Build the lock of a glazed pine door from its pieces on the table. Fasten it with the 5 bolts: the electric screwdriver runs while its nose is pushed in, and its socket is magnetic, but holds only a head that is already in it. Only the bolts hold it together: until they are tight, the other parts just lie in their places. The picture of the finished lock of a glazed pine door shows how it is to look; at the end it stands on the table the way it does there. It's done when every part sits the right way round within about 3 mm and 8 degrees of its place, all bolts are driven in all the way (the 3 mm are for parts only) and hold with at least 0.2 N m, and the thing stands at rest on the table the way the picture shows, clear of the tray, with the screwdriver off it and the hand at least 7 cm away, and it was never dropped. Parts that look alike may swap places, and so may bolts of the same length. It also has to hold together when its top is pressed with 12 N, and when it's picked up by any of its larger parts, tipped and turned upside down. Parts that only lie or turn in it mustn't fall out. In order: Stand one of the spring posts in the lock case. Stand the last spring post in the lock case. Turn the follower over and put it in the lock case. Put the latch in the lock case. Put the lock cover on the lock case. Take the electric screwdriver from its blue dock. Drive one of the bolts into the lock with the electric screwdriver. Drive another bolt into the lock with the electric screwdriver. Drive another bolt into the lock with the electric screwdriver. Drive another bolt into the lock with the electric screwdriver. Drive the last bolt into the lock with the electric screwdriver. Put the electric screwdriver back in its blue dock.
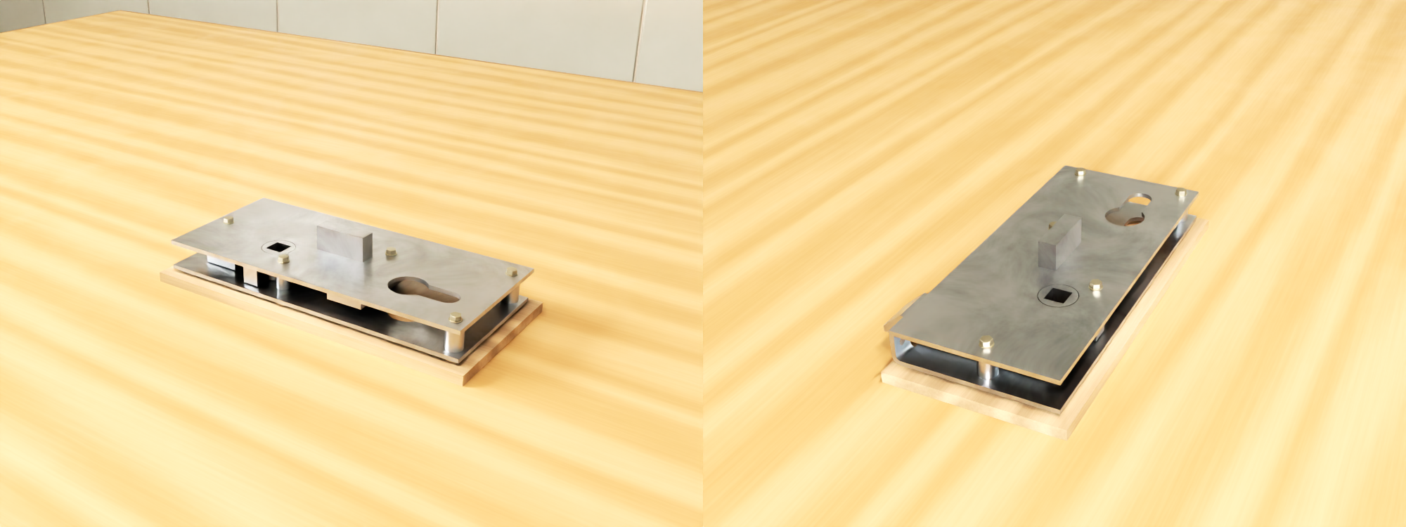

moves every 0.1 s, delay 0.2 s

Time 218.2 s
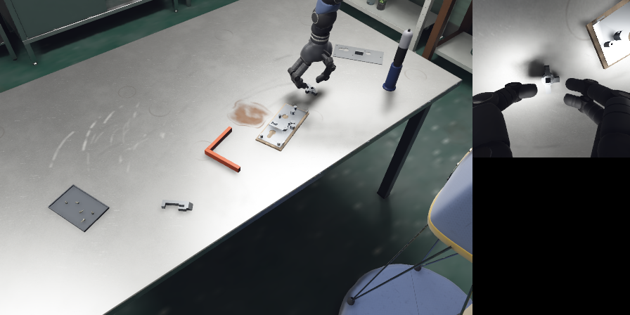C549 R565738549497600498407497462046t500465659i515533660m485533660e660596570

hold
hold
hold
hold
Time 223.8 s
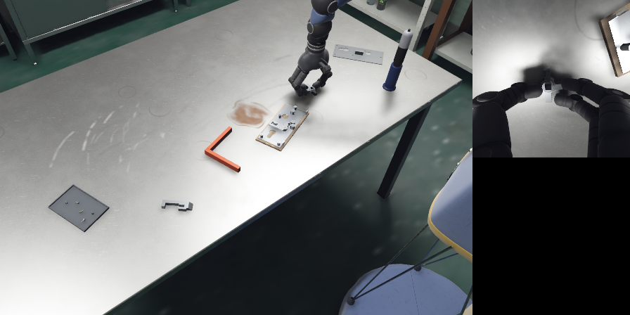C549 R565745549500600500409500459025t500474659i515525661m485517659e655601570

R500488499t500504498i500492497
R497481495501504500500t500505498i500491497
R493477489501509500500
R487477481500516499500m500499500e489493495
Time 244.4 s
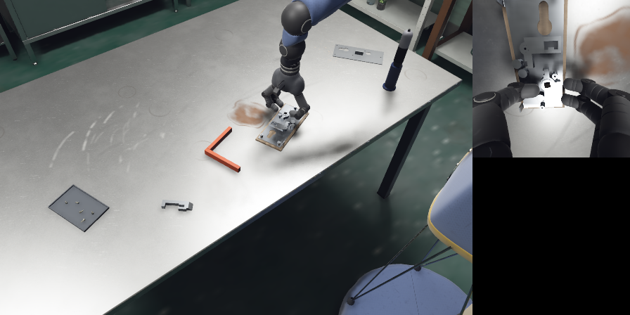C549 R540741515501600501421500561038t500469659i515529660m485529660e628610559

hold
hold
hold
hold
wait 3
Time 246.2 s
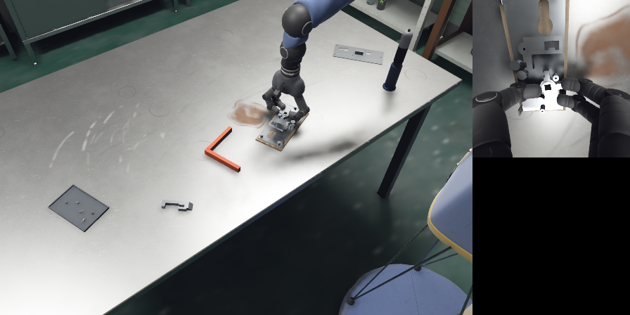C549 R540743515500600500421500561027t500473658i515525660m485519657e628612560

Rt500511496
Rm500498500
Rm500500501
Rt500509496i500490497m500501501
Rt500508496i500491497m500502501
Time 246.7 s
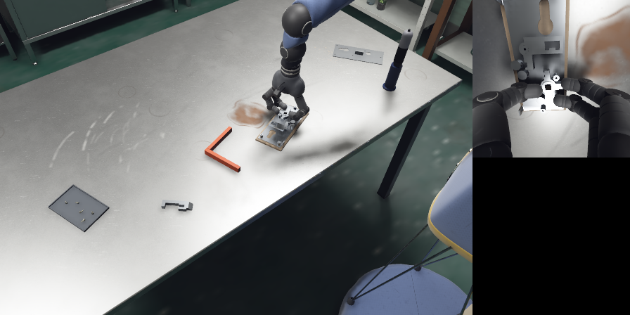C549 R540743515500600500421500561023t500474659i515525660m485514656e628611560

Rt500507497i500492497m500502501
Rt500506497m500502501
Rm500502501
hold
Rt500506498
hold
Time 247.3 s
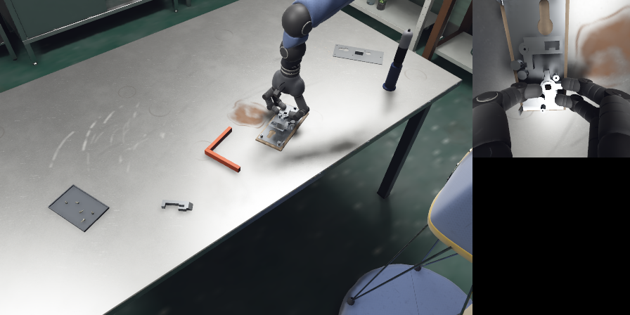C549 R540743515500600500421500561025t500474659i515525660m485517658e628611560

Rt500506497
hold
R499499499500501500500t500507497
R500499498499503501500
R500499498498503502500m500499500
R499499499i500491497
hold
R499500500
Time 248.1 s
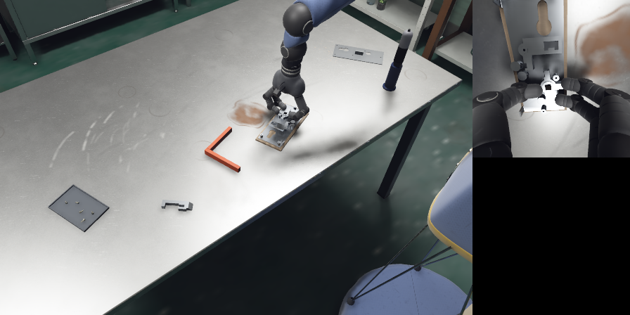C549 R540743515499600499423500563025t500474659i515525660m485517658e630612561

R500500500
Ri500492497m500501500
R501500500
R501500499
R501500498
Ri500491497
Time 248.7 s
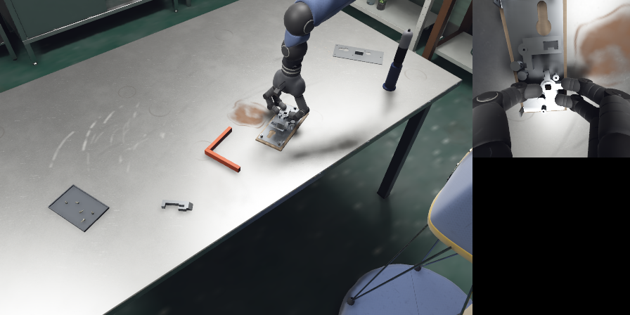C549 R541743515498600498423500564025t500474658i515525660m485517658e630613561

R500500498m500499500
R499501498
R499500499
R499499499501501500500t500507498i500490497m500499500
R500498500501502500500
R500499500500502500500
Rt500506497i500492496m500501500
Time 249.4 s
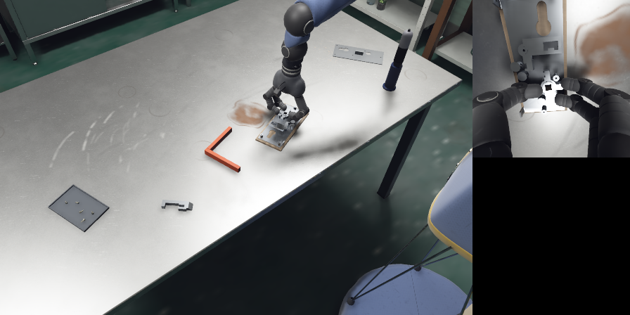C549 R541743515498600499423499564024t500474659i515525661m485516658e630613561

Rt500505498i500492497
Ri500493497m500502501
Rt500504499
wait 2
Rt500504498
hold
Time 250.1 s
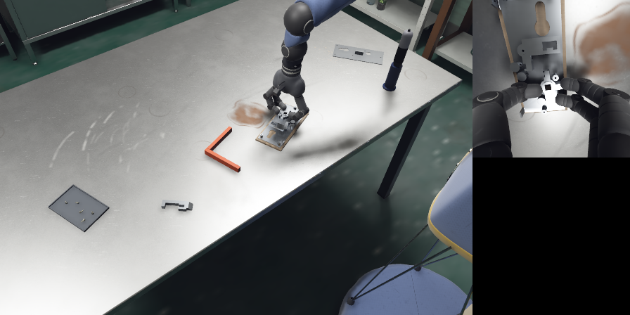C549 R540743515498600498424500565025t500474659i515524661m485518659e630613561

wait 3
Rt500505498
hold
hold
Rt500504498i500494497
Rt500502499i500498499
Rt500499500i500501500
Rt500498500i500502500m500502500
Rt500496500i500504500m500504500
Rt500495500i500505500m500505500
Rt500495501m500509501
Rt500496500
hold
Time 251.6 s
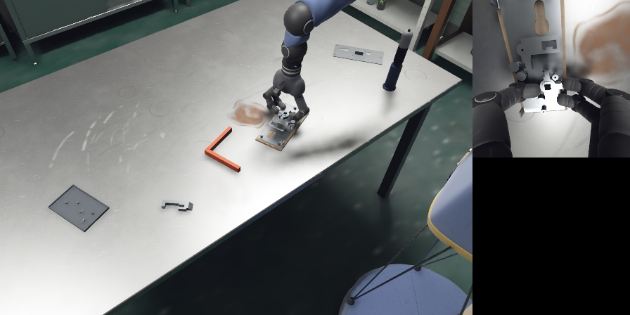C549 R540743515498600498424500565032t500470659i515528661m485521659e630613561

Rt500499499i500500499
Rt500502499
hold
Rt500502500m500501500
R500495498
R500490498e500493499
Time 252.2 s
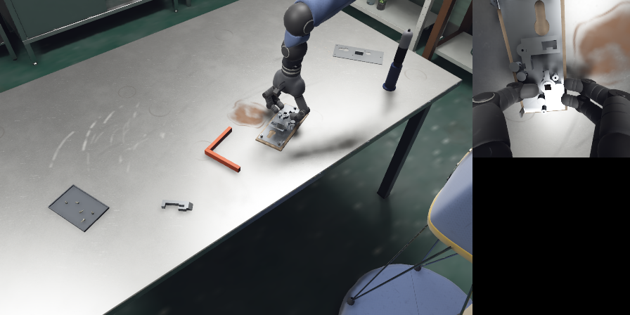C549 R540743515498600498424500565038t500468658i515529660m485528660e630613561

R500485499
R500483499
R500488499
hold
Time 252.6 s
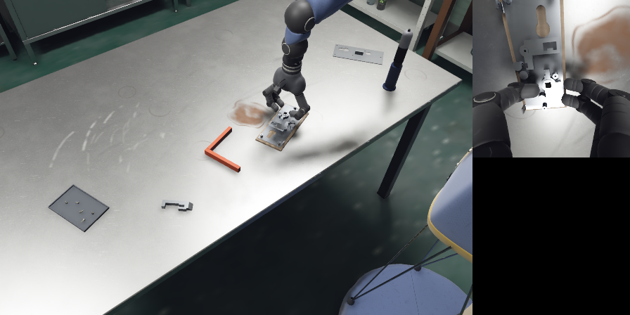C549 R540740515498600498424499565038t500469658i515529660m485529660e631610561

hold
hold
hold
hold
hold
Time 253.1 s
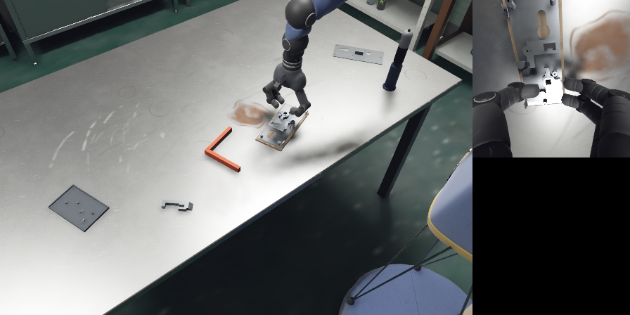C549 R540737515498600498424500565038t500469658i515529660m485529660e631609561

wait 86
R500496499
R500491499
R500487498
R500484498
R500486499
R500492499
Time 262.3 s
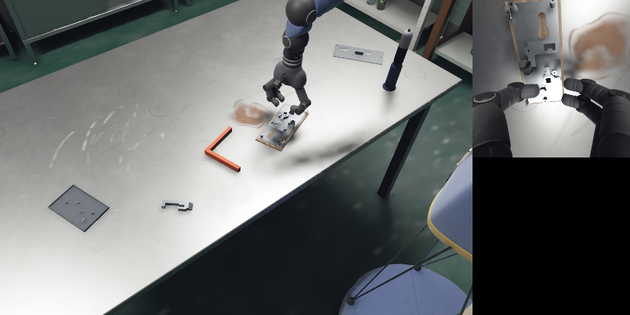C549 R540734515498600498424499565038t500469658i515529660m485529660e632607561

hold
hold
hold
hold
B500500501
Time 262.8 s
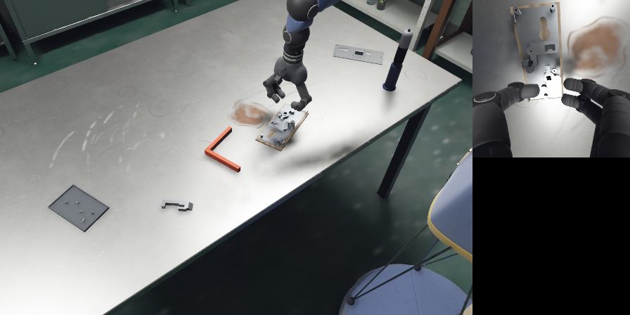C549 R540731515498600498424500565038t500469658i515529660m485529660e633605561

B500500509
B500500525
R499499498 B500500542
B500500554
B500500558
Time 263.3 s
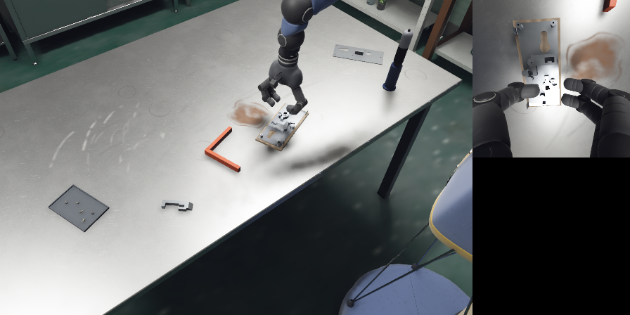C549 R534730508498600498421499561038t500469658i515529660m485529660e627605560

B500500553
B500500542
B500500525
hold
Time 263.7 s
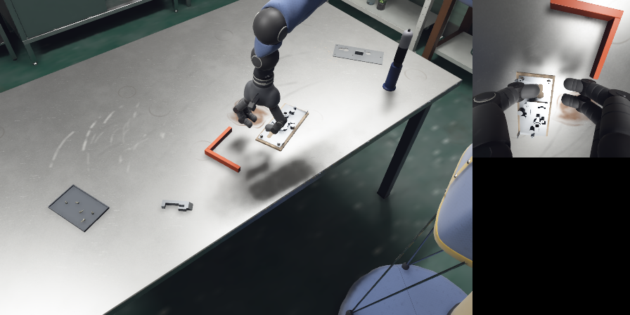C549 R517731487499600498413500549038t500469658i515529660m485529660e599605551

hold
hold
hold
hold
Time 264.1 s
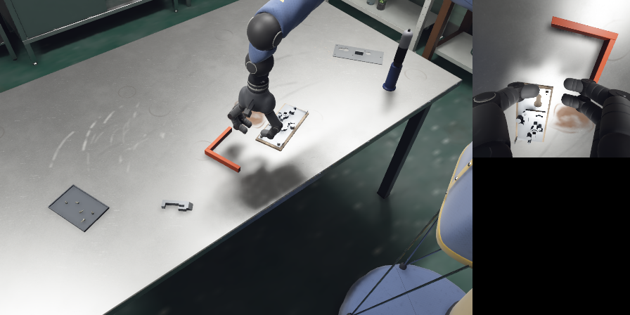C549 R513730481498600498411500545038t500469658i515529660m485529660e592605548

hold
hold
hold
hold
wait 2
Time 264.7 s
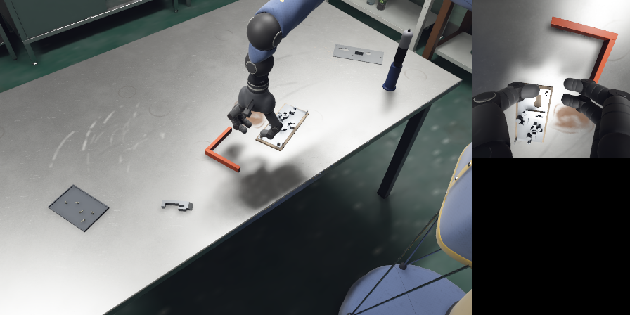C549 R513731481498600498411500545038t500469658i515529660m485529660e592605548

hold
R499498497500495500500
R496497494500488500500
R493496491501480500500
R491495488501475501500e489491487
R489494487501470501500
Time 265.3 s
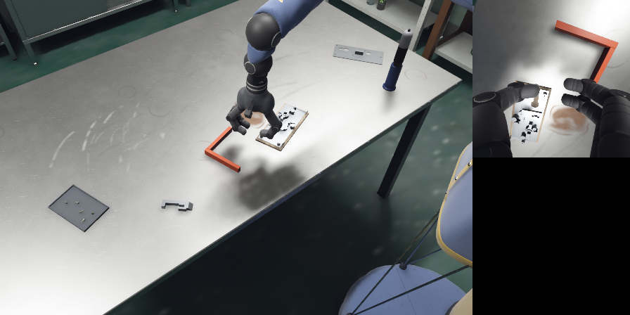C549 R512730480499600498406500534038t500469658i515529660m485529660e591605547

R488494486501467500500
R487495485501465500500e485489482
R487495484501464501500
R487495484501464501500e486488482
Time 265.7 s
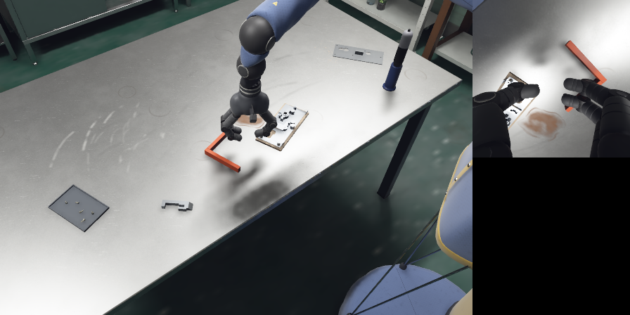C549 R508728475499600499400499495038t500469658i515529660m485529660e586600540

R488496484500465500500
R487495485500464500500e487488480
R487496485501464501500
R487495484501464501500
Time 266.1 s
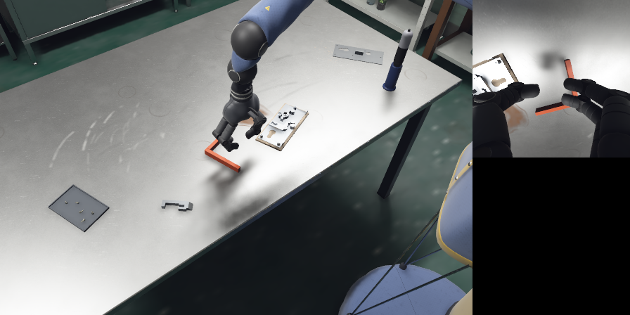C549 R502727468499600499417499444038t500469658i515529660m485529660e579594532

R487496485500465501500e488488478
R487497485500464501500
R488498485501464501500
R488498485501464500500
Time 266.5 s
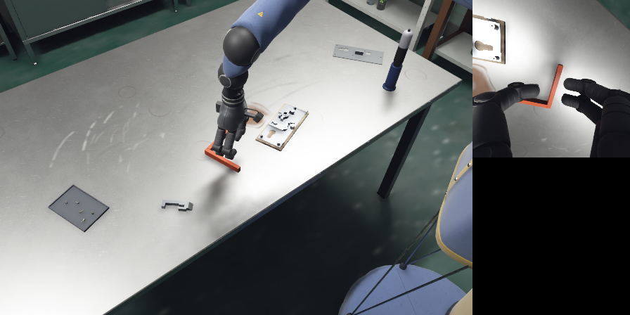C549 R496726462499600499464498407038t500469658i515529660m485529660e574588522

R487499484500465500500e487491474
R487499484500464501500
R487498485501464501500
R487498485501464501500
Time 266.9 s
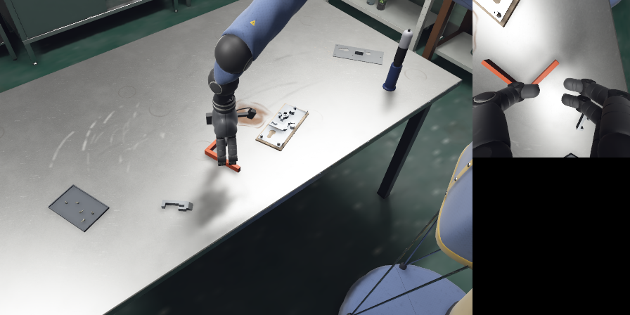C549 R491726456500600499510499401038t500469658i515529660m485529660e569583512

R486499484500464500500e488492471
R486499485500464500500e489500479
R487499484500464501500e490506483
R487500485500464501500e490511487
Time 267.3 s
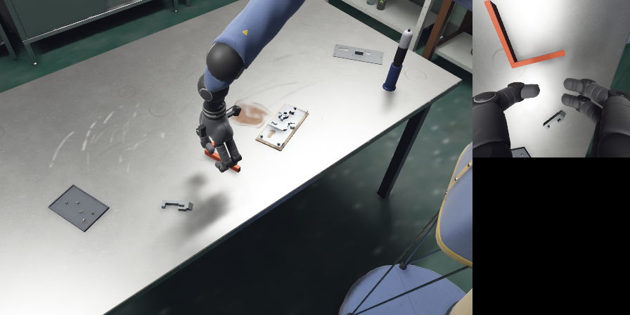C549 R484725449500600499566499425038t500469658i515529660m485529660e565579500

R487499485501465501500e490513488
R487499485501464501500e489515489
R487501484501464500500e489517490
R487502485500464500500e489517488
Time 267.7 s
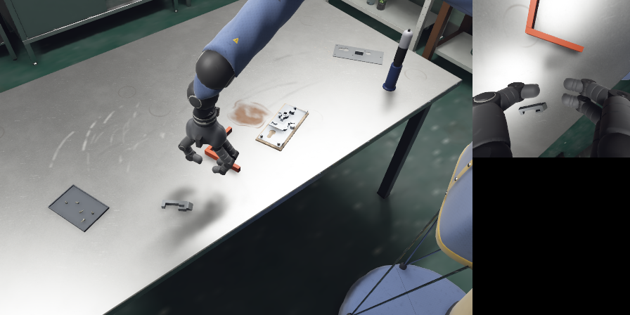C549 R479726444500600499593500463038t500469658i515529660m485529660e561581494

R488504485500464500500e490517487
R487505485500464501500e490519488
R487505484500465501500e489519486
R487507484501464501500e489519484
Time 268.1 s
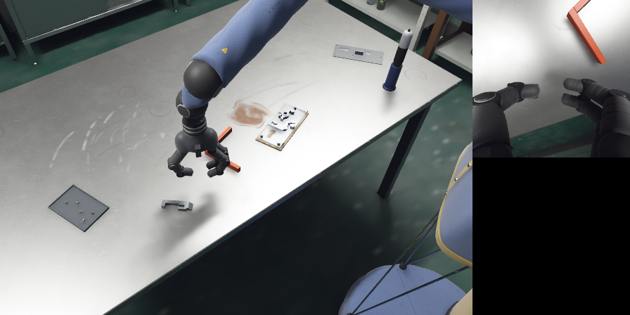C549 R473727438501600499599500517038t500469658i515529660m485529660e557587489

R487507485501464501500e489521485
R488509485500465500500e489526488
R488510485500465500500e490525486
R489511486500467501500e491524485
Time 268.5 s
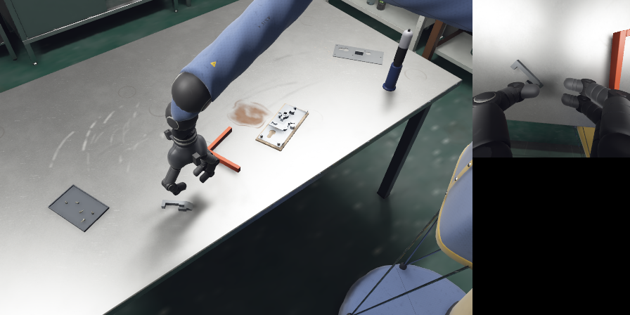C549 R467730431500600500576500565038t500469658i515529660m485529660e553594483

R490512486500470501500e492521484
R491510490501475501500e493520486
R492508491501479501500e494519488
R494508493500483500500e495520492
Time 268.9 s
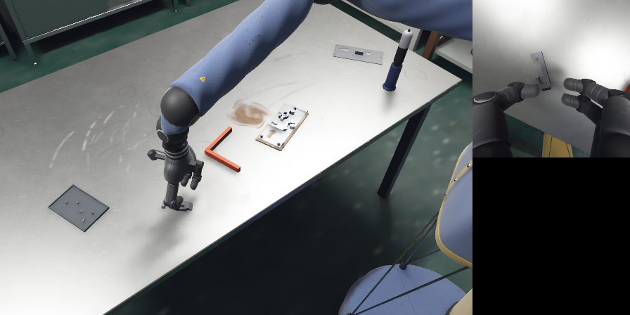C549 R462736425501600500532500595038t500469658i515529660m485529660e549603477

R496505495500487500500
R498503497500492501500
R500501498500496501500
hold
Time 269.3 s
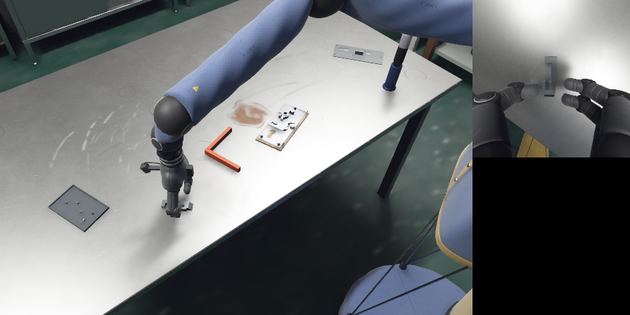C549 R459739423501600500510500599038t500469658i515529660m485529660e547609473

hold
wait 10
R501499499
R501500498
R501502497501500499500
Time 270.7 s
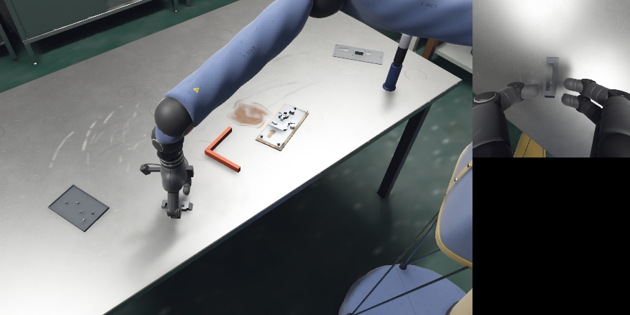C549 R459740422500600500507500600038t500469658i515529660m485529660e547609473

R501503498
R501504499500500500500
R501504501
R501504500
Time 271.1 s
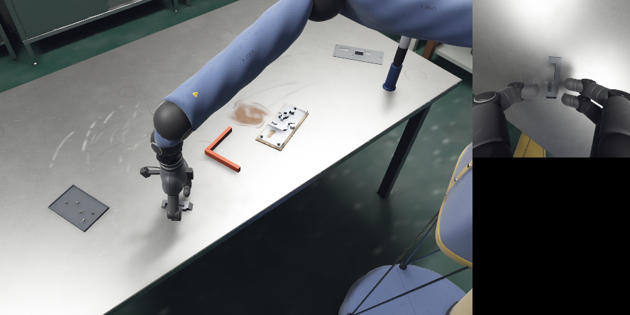C549 R459741421501600501507499600038t500469658i515529660m485529660e547610471

R501503500e498512500
R501503500
R501504500e499516502
R501505499
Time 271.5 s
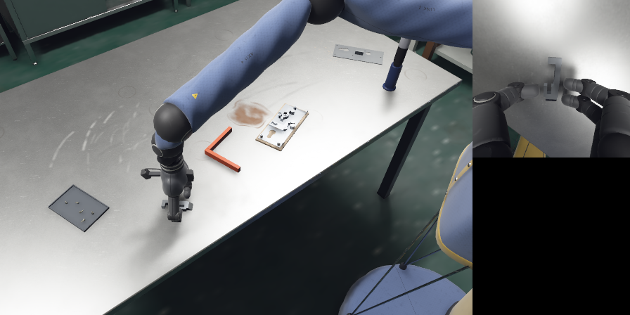C549 R459743421501600500507500600038t500469658i515529660m485529660e547612471

R501503500
R500501499
R501502499
R501501499
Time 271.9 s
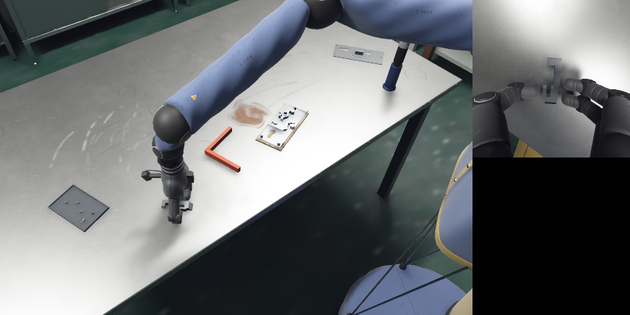C549 R459745422501600500507500600038t500469658i515529660m485529660e546616472

R501499500
Ri500500501
hold
hold
hold
R501499499
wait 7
Rt500504500i500496500m500496500
Rt500512500i500488500m500488500
Ri500488500
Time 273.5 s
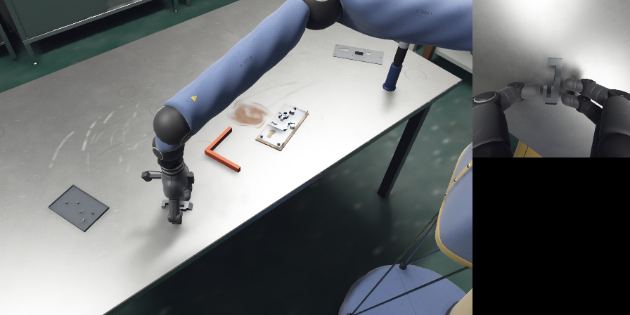C549 R459746421501600500507500600038t500469658i515529660m485529660e546617472

Rt500509500i500490500m500494500
Rt500497499i500499499m500499499
Rt500502496i500496497m500496497
Rt500506494i500493495m500492495
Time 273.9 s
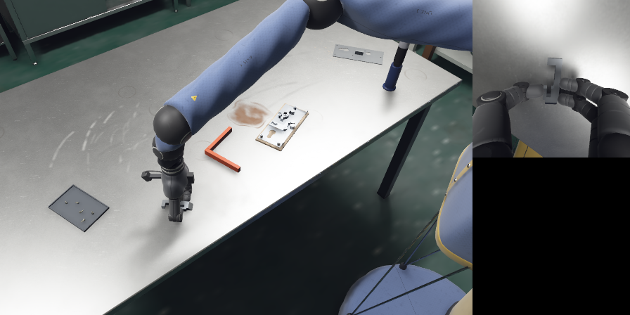C549 R459745421501600500507500600023t500477660i515522661m485522661e546616472

Rt500508495
Rt500510496i500491497m500491497
hold
hold
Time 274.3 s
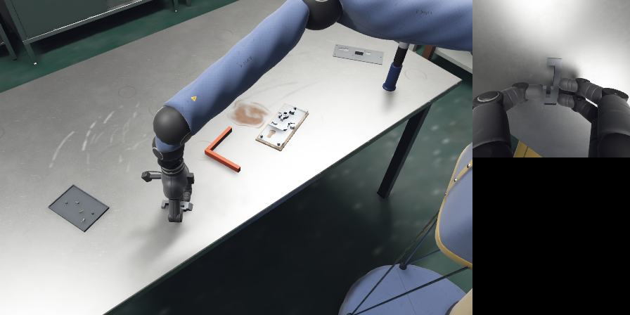C549 R459746421501600500507500600022t500476657i515521659m485521659e546617472

R501498500
hold
hold
hold
hold
hold
hold
hold
hold
Rm500491496
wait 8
Rt500509497
hold
hold
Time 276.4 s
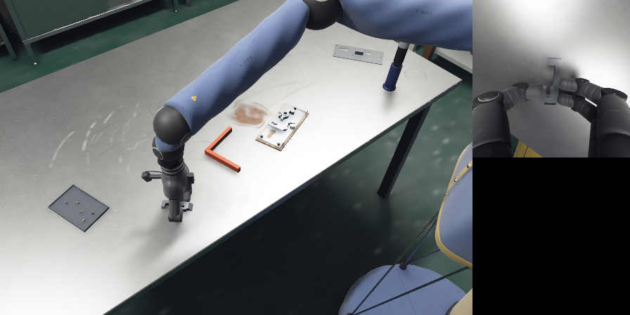C549 R459746421501600500507500600022t500476658i515520660m485520660e546617472

hold
Ri500492496
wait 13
R501493500
R501485501500501500500
R504479507500507500500
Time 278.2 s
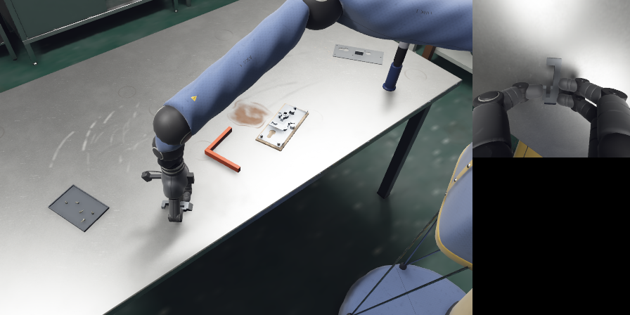C549 R459746421501600500507500600022t500476658i515520660m485520660e546617472

R509479516500516500500
R512480526500525500500
R514480534500531500500
R515483537500534500500
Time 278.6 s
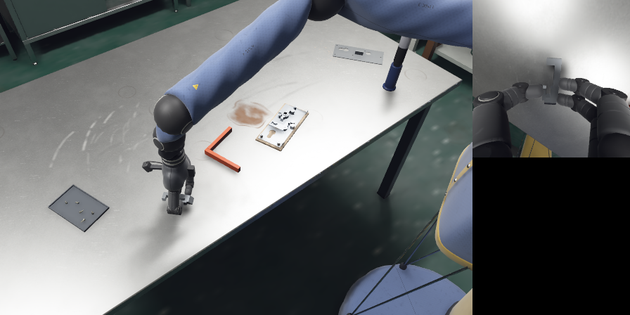C549 R460740423501600500514500599022t500476658i515520660m485520660e548613478

R516487536500535499500e513500536
R517491536500535499500e514494531
R516493536501535500500
R517496537500535500500e515501532
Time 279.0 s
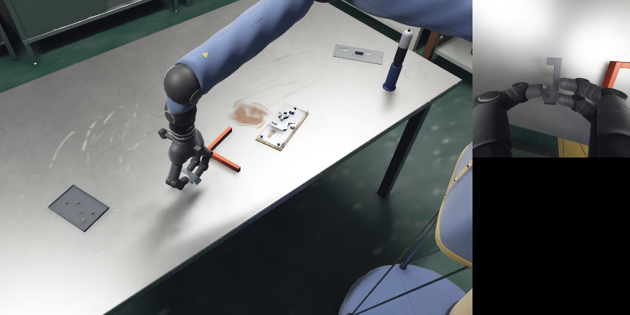C549 R467732440500600500563500578022t500476658i515520660m485520660e554611495

R515496537500536500500e515495529
R516500536500535499500
R516501535500535499500
R515502536500535499500e516507527
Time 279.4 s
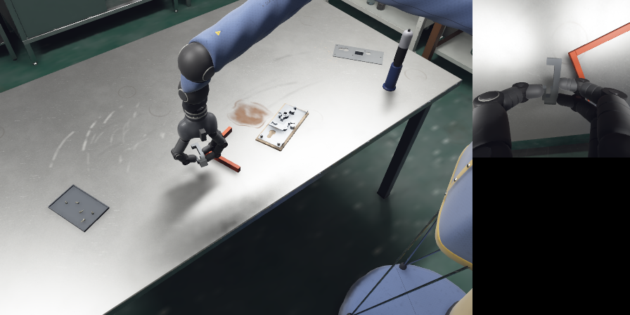C549 R473731456500600500594500535022t500476658i515520660m485520660e561608510

R515504536501534500500e515497522
R514505532501531500500
R512505528500528500500
R511505524500524499500e512512518
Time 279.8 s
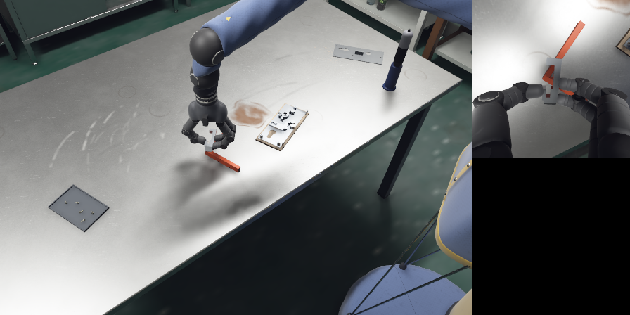C549 R479732471500600500599500489022t500476658i515520660m485520660e569609523

R510505522500521499500
R506507514501514500500
R503510507501507500500
R501507501
